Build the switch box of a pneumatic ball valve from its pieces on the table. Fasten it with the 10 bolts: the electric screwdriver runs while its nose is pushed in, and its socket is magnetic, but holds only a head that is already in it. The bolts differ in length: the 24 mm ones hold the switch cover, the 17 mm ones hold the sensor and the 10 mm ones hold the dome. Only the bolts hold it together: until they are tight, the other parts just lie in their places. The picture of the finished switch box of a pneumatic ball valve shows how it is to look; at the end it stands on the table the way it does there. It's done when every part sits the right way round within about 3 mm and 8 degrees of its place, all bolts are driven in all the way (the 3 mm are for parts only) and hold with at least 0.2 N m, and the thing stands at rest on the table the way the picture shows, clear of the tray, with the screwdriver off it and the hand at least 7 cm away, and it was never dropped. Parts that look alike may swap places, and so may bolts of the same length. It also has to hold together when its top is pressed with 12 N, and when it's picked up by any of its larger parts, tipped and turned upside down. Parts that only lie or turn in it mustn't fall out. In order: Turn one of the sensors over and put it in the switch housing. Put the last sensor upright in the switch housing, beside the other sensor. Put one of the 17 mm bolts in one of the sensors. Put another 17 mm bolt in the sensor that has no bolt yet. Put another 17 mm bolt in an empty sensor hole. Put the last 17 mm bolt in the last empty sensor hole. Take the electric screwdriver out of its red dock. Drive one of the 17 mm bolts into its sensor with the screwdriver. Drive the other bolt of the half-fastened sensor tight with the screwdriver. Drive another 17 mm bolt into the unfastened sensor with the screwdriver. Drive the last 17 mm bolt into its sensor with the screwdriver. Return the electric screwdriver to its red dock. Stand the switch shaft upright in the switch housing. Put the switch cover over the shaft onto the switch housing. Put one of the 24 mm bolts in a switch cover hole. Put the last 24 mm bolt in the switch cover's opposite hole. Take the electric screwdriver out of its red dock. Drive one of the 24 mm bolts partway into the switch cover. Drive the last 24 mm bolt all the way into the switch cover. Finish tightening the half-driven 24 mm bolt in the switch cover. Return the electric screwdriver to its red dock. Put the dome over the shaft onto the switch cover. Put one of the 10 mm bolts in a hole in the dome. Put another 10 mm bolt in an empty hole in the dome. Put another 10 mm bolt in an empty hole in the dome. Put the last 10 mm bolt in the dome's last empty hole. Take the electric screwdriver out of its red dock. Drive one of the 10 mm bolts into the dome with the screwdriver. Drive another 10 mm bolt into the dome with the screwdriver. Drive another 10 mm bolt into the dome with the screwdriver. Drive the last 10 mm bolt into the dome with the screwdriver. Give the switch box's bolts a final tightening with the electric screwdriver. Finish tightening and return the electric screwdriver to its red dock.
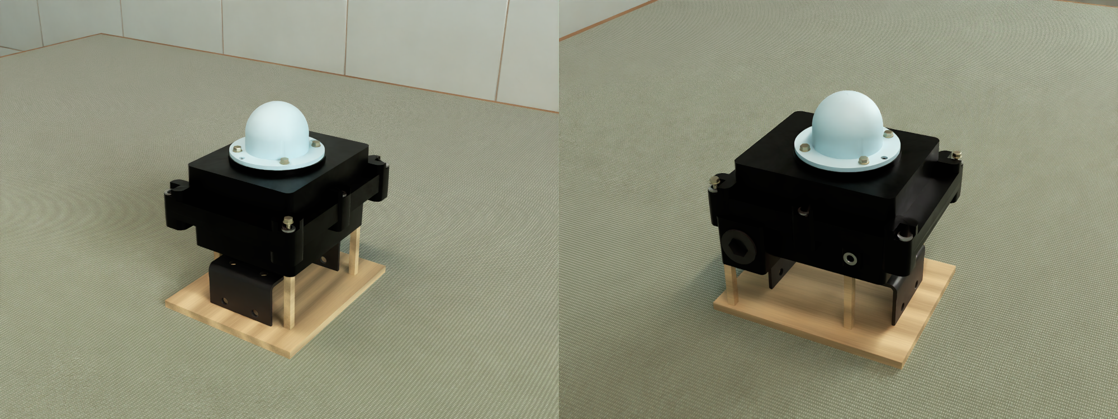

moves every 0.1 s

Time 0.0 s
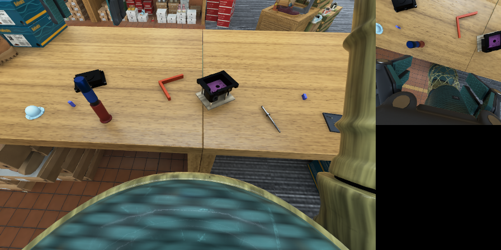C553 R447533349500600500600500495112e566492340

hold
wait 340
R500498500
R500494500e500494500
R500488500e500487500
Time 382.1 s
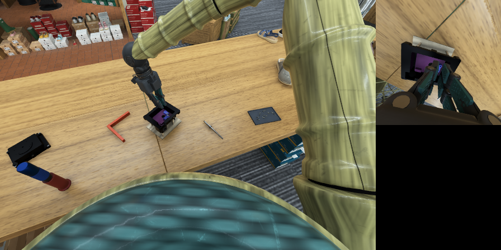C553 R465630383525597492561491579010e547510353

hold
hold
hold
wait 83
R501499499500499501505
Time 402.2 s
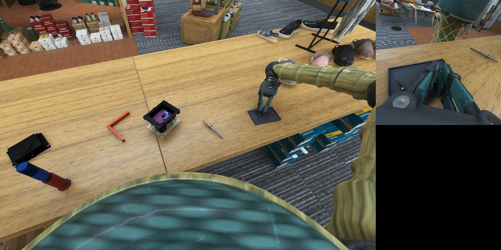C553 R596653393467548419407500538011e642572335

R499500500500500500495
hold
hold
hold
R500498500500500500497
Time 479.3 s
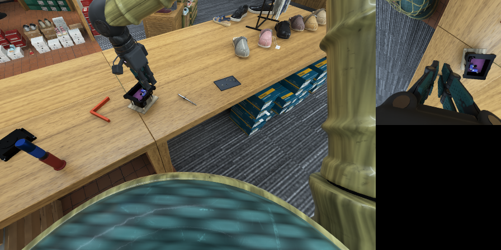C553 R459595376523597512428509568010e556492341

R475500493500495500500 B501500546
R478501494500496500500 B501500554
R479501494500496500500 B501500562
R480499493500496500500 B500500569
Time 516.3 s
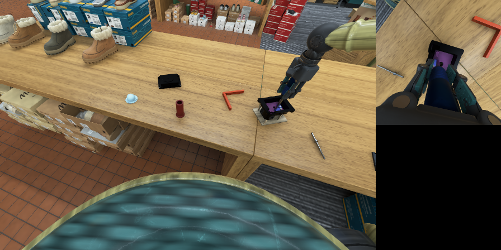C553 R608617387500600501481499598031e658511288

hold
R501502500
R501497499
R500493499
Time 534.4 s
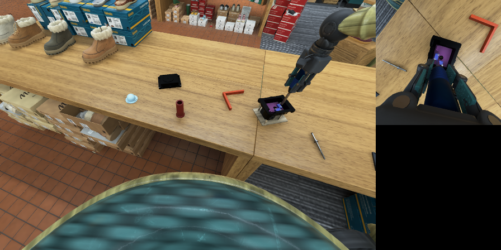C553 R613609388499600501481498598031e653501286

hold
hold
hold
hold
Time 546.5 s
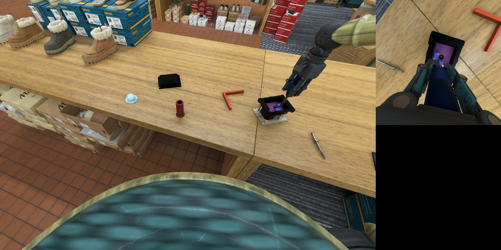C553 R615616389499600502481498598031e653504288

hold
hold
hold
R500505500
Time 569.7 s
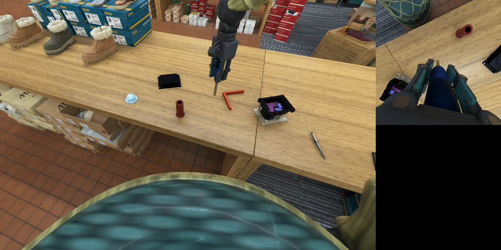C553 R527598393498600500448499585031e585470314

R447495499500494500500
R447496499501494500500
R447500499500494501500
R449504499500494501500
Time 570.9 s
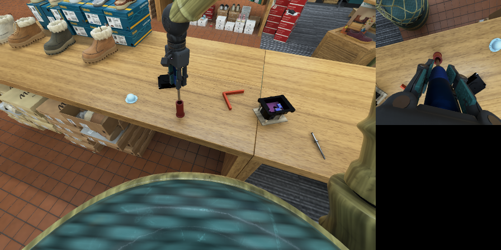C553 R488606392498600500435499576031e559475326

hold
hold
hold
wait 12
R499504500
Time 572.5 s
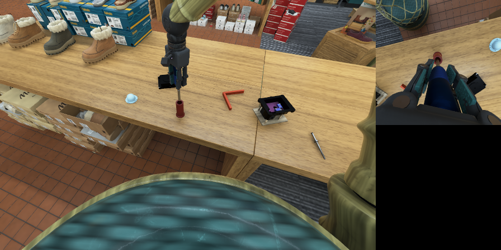C553 R488606392498600500435499576031e559475326

R499513499
R499522500
R499528500
R499531500
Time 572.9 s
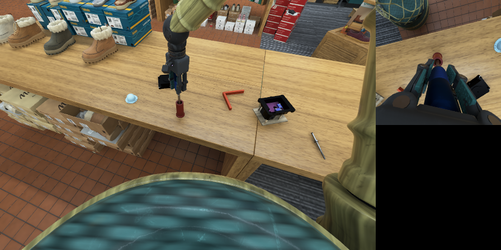C553 R488615392498600500435499576031e556479330

R500532500
R500529501
R500525501
R499517500
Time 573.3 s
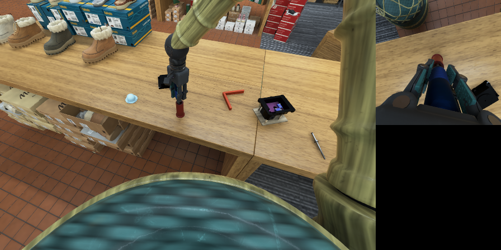C553 R487628392498600500435499576031e552485335

R500511499
R500508499
hold
hold
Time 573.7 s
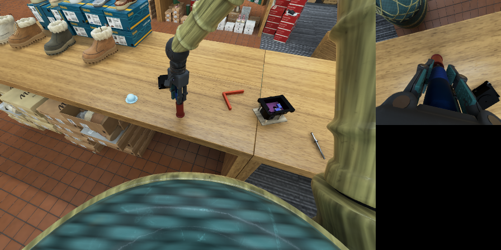C553 R487630393497600501435498576031e551486337

hold
hold
R500509499499500500529
hold
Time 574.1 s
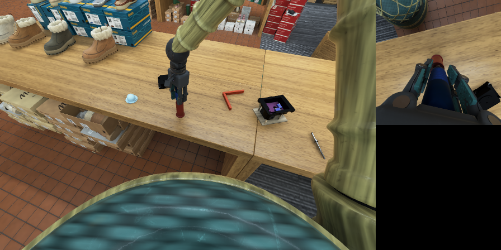C553 R487630392497600500435498576048e551486337

hold
hold
R500502499
R501492500
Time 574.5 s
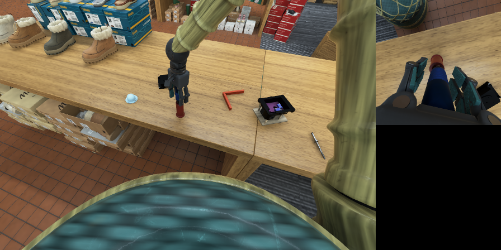C553 R487630392497600500435498576060e551486336

R501478500
R501462500
R501457499
R501458499
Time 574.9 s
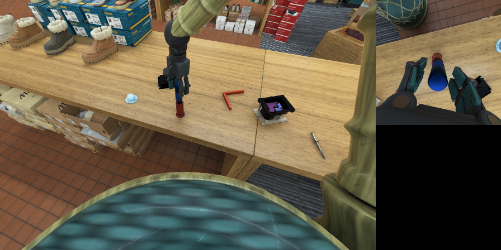C553 R488617392497600500435498576060e556480331

R501467499
R500478499
R500488500
hold
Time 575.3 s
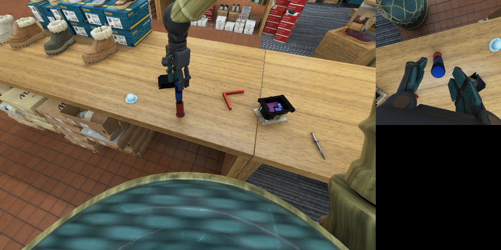C553 R488606392497600500435498576060e559475326

R500500500
hold
hold
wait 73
R500498500
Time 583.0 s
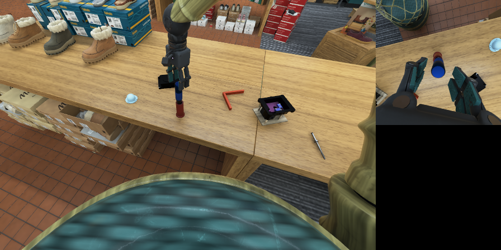C553 R488606392497600500435498576060e559475326

R500488500
R500478500
R499476500
R499480500
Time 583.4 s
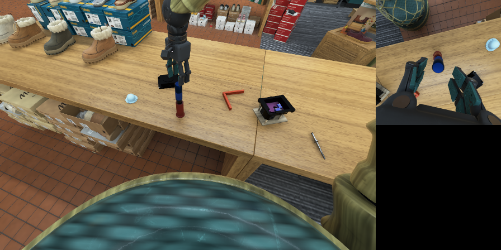C553 R488599392497600500435498576060e561473323

R499490500
R500497500
hold
hold
hold
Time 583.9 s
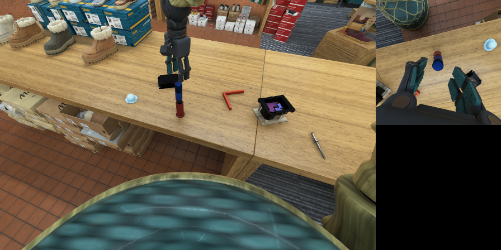C553 R488596392497600500435498576060e562472322

R501500500 B503500495
R509500500500501500500 B510500481
R524500502500504500500 B518499463
R535500502500506500500 B524499452
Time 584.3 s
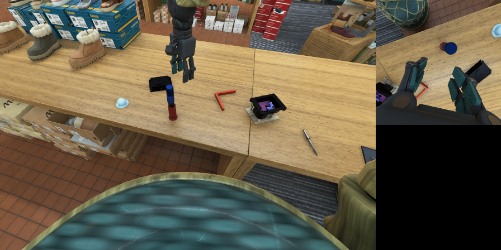C553 R495596392498600500438498578060e563471321

R532500501500505500500 B526499452
R514500499500503500500 B521499460
R493500500500500500500 B512500476
R475499498500496499500
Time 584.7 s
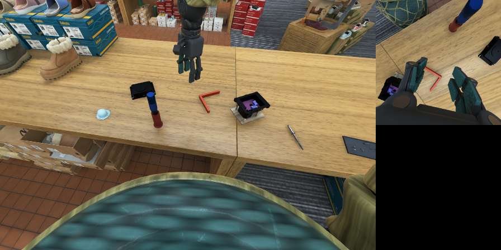C553 R499596392497600500440498580060e568470319

R467499498500494499500
R472500499500495500500
R485500499
R494499499501499500500
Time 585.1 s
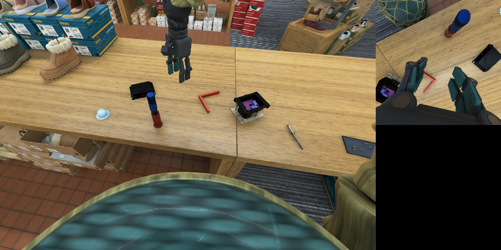C553 R489596392497600499435499576060e562472322

R496499499
hold
hold
hold
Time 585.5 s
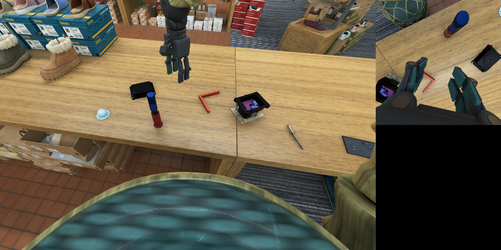C553 R488596392498600500435498576060e561472321

hold
hold
hold
hold
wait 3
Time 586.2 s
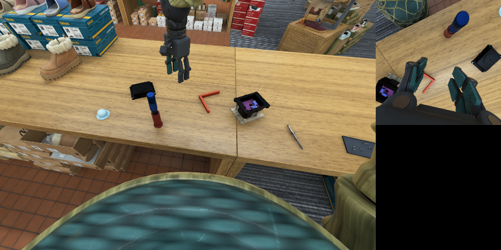C553 R488596392498600500435498576060e561472322

hold
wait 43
R501499499500501500460
R510498498499504501460
R520496495498509502462
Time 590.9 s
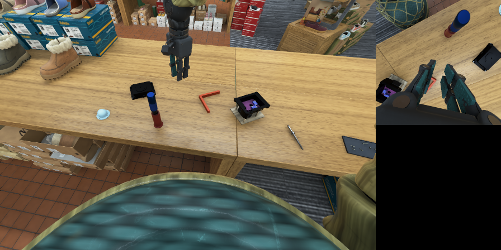C553 R491595391497600500438498579014e563471321

R531495493498514503500
R538496491497517504500
R540499491497518505500
R541504491497518505500
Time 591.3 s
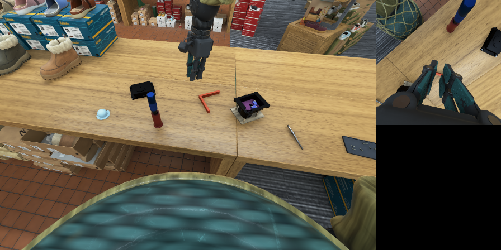C553 R507595387490599498460498592016e575468315

R541509491498518504500
R540512492498518504500
R539514493498518505500
R540515494499517505500
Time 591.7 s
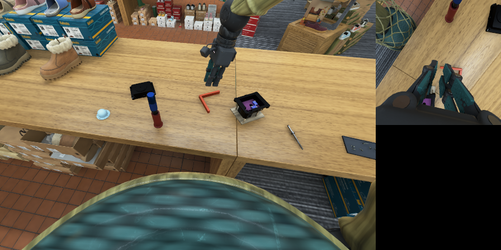C553 R525600384482598499486499599016e589468309

R540515493500518505500
R539514492500518505500
R539515491500518504500
R541516492500518504500
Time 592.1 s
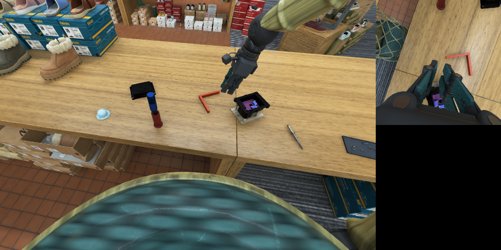C553 R542607381475597505513499599016e601469304

R541515492500518505500
R541515491501518505500
R542516490502518504500
R542516490502518504500
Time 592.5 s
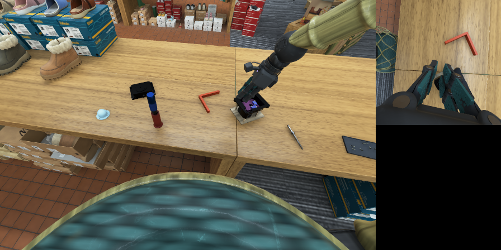C553 R560614377470594514540499592016e613471296

R543516490502518504500
R544517490502517504500
R543516491503517504500
R542516491503518504500
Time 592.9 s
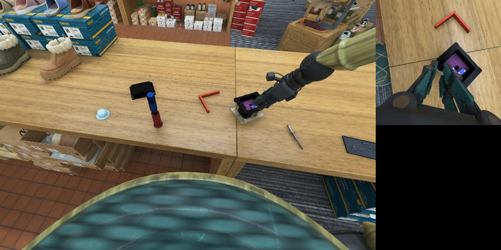C553 R579621373468591526563500578016e625475288

R541515492503518503500
R541514491503519503500
R540514489504518503500
R541513488504518502500
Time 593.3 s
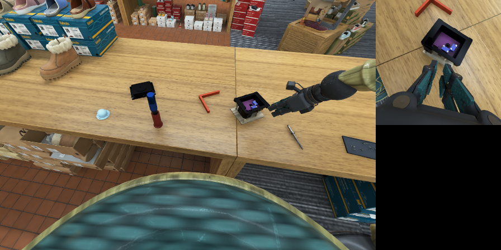C553 R595627369471588537579500561016e636479280

R543513487504518502500
R542513487504518502500
R542513488505518502500
R542513488505518501500
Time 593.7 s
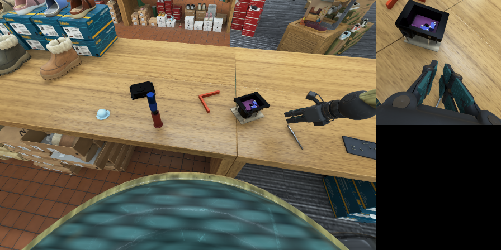C553 R616633363480583551594501534016e645484271

R538516488504517500500
R533520489504515500500
R520521494502509500500
R508518497
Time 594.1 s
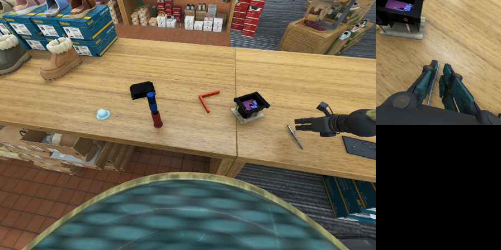C553 R627642360489581558598501518016e652491267

R501510500500501499500
hold
hold
R499499500
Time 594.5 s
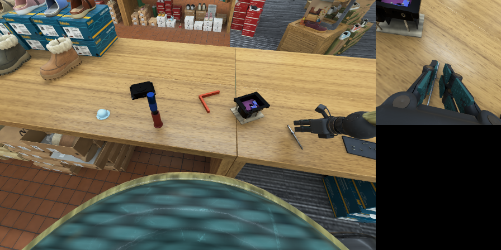C553 R628643359490581558599500517016e653493269

hold
hold
hold
hold
hold
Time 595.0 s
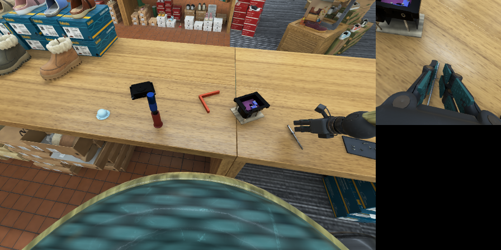C553 R627643359490581558599500517016e653493269

hold
hold
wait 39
R500500498501500500500
R501503493506500501500
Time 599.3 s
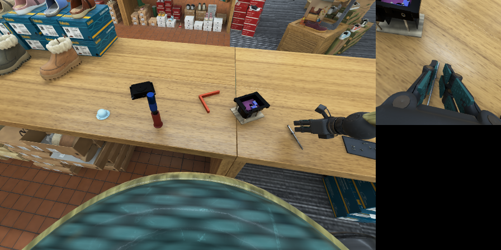C553 R628643359490580559598500517016e653493268

R503506489511500502500
R503508486513500503500e537542453
R502508487513500502500e524531470
R501508487514500502500e513519488
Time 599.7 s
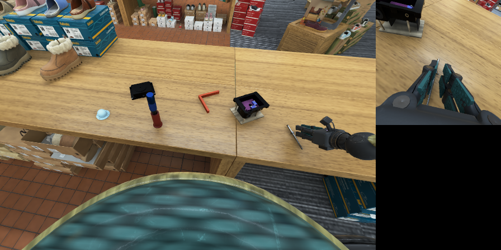C553 R628647354487569571599500517016e665507253

R499509484515500502500e511519493
R498510483515500502500e513524493
R500511485513500502500e513524498
R502512490509500502500e509519504
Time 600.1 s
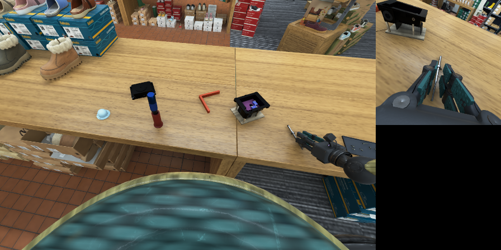C553 R630651347485551585598500517016e671516251

R502512496e505512509
R500508499e501506509
R498502500
hold
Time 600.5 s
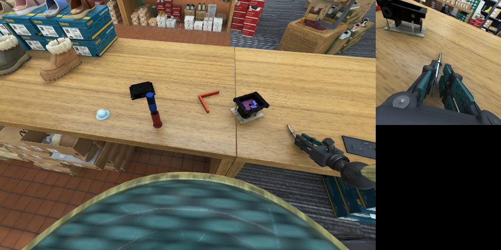C553 R629655346485549586598500517016e671519254

hold
hold
R501500500
hold
